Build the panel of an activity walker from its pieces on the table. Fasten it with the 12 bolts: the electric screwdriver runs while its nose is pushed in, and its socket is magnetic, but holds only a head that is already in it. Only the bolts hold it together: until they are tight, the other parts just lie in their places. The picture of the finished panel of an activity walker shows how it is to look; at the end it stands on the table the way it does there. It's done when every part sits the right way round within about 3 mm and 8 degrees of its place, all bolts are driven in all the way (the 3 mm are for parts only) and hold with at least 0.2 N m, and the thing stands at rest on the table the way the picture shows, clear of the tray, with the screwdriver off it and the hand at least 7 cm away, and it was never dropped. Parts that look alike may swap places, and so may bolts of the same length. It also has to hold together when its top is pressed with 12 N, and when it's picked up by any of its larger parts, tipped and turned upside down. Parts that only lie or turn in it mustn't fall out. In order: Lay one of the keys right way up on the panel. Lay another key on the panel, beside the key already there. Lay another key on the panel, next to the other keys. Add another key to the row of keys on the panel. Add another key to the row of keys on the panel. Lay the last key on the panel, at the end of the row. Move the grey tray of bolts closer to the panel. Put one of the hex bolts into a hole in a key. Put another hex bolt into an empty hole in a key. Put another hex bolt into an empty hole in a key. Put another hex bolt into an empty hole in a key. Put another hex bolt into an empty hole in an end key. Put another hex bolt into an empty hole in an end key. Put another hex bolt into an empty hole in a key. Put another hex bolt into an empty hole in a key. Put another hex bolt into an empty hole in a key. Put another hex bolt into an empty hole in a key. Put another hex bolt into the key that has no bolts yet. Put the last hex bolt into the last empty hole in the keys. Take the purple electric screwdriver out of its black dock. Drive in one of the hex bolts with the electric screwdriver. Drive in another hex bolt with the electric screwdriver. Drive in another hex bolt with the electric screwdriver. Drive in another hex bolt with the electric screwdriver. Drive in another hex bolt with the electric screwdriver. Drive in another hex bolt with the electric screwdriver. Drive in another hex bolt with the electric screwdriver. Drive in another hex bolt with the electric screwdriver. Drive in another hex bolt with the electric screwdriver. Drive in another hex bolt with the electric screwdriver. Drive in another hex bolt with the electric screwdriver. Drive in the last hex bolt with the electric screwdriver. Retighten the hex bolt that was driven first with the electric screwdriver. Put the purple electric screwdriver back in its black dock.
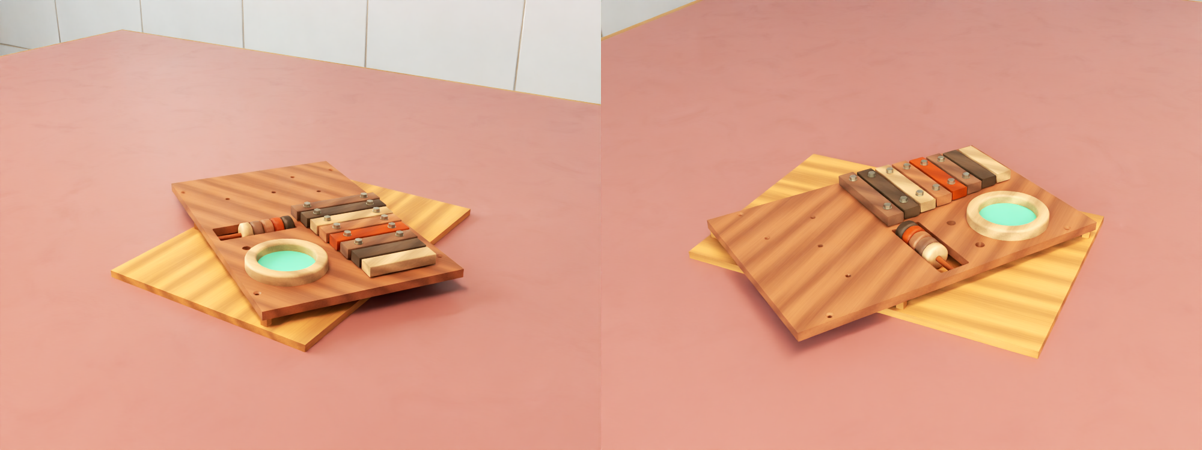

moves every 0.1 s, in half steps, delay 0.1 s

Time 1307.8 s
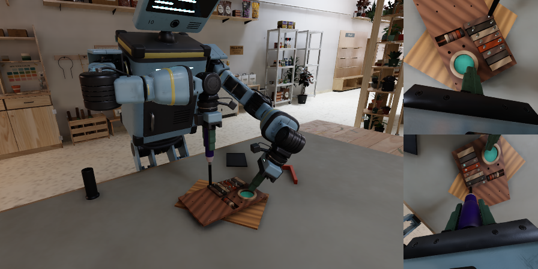C518 R504570433501600499538499408035e433515402 L539607423447585506512500599000e560548495

hold
hold
hold
hold
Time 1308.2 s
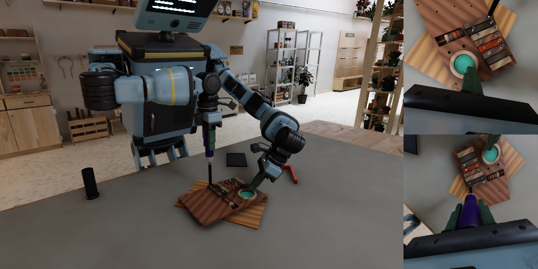C518 R504570433501600499538499408035e433515402 L539607423447585506512500599000e560548495

hold
hold
hold
hold
